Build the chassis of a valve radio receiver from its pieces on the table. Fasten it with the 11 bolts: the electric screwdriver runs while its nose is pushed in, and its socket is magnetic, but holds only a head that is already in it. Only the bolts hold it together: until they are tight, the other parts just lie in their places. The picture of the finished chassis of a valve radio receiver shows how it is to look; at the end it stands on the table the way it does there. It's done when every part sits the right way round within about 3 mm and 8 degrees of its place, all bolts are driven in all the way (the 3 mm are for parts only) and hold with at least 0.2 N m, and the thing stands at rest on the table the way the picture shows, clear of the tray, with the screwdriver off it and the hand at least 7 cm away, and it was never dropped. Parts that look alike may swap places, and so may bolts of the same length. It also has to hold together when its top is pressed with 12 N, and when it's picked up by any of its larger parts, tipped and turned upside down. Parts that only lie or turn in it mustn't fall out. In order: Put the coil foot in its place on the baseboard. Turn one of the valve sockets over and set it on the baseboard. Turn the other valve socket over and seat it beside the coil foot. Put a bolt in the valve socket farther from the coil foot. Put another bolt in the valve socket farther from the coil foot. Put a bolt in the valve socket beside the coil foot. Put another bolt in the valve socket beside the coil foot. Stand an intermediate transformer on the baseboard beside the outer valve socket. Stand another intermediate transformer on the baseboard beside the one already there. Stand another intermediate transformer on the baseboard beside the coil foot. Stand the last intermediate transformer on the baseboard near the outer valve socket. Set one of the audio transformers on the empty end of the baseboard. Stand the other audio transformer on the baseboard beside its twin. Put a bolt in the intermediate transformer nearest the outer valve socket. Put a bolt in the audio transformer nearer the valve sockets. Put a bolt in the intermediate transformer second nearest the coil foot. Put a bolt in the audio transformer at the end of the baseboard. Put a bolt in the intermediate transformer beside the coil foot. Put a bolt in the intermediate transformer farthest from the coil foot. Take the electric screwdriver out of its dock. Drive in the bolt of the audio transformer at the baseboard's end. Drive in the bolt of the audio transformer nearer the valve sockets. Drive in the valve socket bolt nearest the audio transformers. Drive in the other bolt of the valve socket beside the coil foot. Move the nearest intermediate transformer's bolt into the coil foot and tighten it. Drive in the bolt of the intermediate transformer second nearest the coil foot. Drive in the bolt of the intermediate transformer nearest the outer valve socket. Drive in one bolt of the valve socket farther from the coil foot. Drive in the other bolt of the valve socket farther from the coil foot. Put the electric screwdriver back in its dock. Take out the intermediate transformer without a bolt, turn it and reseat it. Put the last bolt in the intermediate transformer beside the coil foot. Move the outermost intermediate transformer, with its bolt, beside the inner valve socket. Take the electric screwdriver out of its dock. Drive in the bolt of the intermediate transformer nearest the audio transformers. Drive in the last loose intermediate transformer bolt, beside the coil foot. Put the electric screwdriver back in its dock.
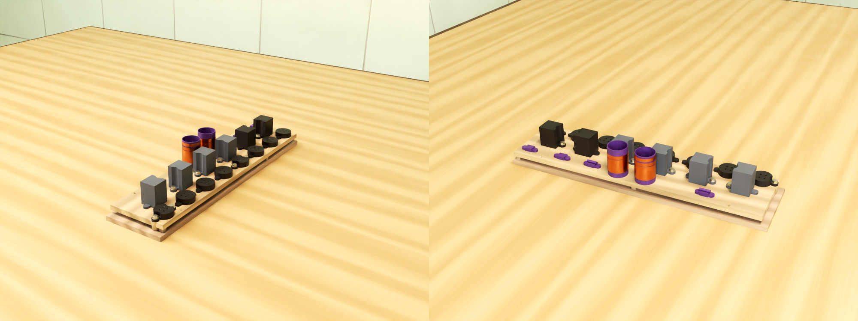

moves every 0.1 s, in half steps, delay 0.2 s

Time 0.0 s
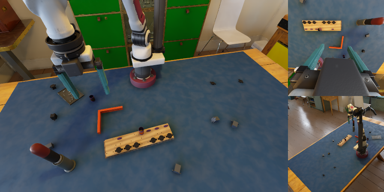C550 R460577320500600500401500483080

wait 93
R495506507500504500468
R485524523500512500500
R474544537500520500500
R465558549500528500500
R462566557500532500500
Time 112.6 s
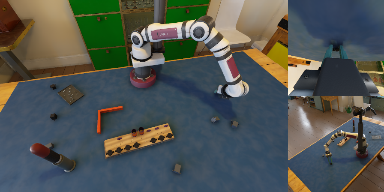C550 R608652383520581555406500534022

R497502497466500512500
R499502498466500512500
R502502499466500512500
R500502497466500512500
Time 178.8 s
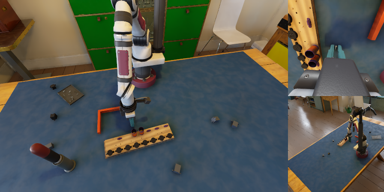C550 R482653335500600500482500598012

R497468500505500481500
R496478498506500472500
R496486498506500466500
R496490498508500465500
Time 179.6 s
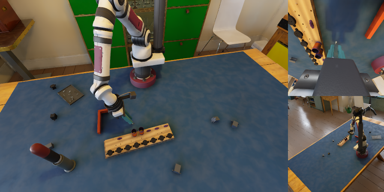C550 R481645334533594506482500598012

R493498498506500466500
R493500498506500466500
R493502498506500466500
R494504499506500466500
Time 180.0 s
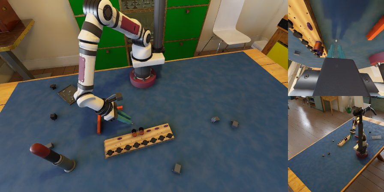C550 R480644334556582510482500598012

R494504499506502466500
R493506501508502465500
R492510499506500466500
R493514498505500468500
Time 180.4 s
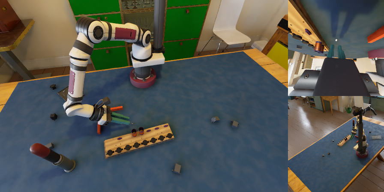C550 R478644334577562514483500598012

R496516498504500476500
R496518498503500485500
R497512500501500492500
hold
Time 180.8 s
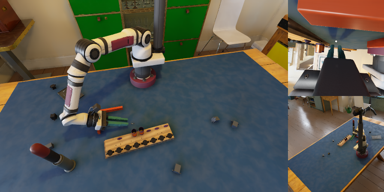C550 R477647334587546516482500598012

R500500500500502500500
hold
hold
hold
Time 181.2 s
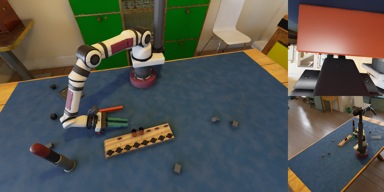C550 R477648334589542516482500598012

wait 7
R503500500
R507502502500504500500
R510504502500508500500
R511504501500510500500
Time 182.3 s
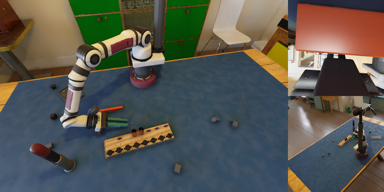C550 R477649334589542516483500598012

R511504501
R510504502
R508504501
R510504500
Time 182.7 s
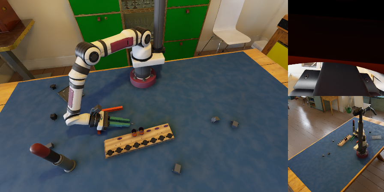C550 R479649334590542511488500599012

R511506501
R510504502
R508504501
R508502501
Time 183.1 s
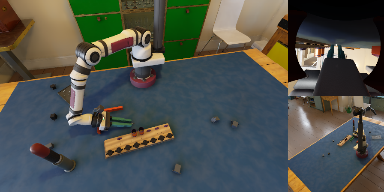C550 R482651334590542511488500599012

R506502501
hold
hold
R500500500500500500488
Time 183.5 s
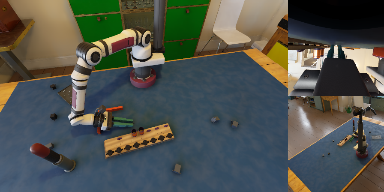C550 R483651335590542511488500599012

hold
hold
hold
hold
hold
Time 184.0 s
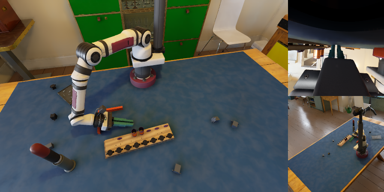C550 R483651335590542511488500599006

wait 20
R500494500498500501500
R498476494498500507500
R494464487497498513500
R491468479495498522500
R489476470491498530500
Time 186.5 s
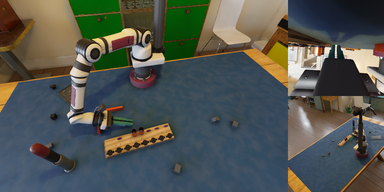C550 R482647333587547511488501599006

R486482467491498533500
R486486467491498533500
R486488467491498533500
R483490467490498535500
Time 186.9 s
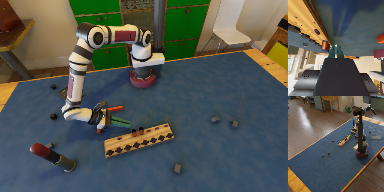C550 R480643327576565509486503599006

R483492467491498536500
R483492467491498536500
R483492467490498535500
R482494466491498533500
